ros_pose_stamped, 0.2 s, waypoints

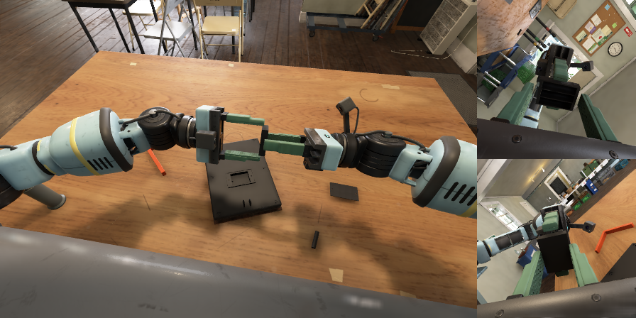R 457 -10 242, -1 100 1, 86 1 -50, 37. L 456 18 242, -1 -100 1, 50 1 86, 64. Base. Head 9 54. Camera 181 11 553, 58 9 -81, 16 -99 0
right_pose: {position: {x: 0.4565, y: -0.0098, z: 0.2424}, orientation: {x: -0.610, y: -0.353, z: -0.352, w: 0.616}}
right_gripper: {position: 0.0371}
left_pose: {position: {x: 0.4563, y: 0.0177, z: 0.2420}, orientation: {x: 0.679, y: 0.182, z: -0.188, w: 0.686}}
left_gripper: {position: 0.0643}
base: {forward: 0.0000, left: 0.0000, turn_left: 0.000}
head: {pan: 0.156, tilt: 0.944}

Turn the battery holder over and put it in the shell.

right_pose: {position: {x: 0.4565, y: -0.0098, z: 0.2422}, orientation: {x: -0.610, y: -0.353, z: -0.352, w: 0.616}}
right_gripper: {position: 0.0000}
left_gripper: {position: 0.0243}
base: {forward: 0.0002, left: 0.0002, turn_left: 0.000}
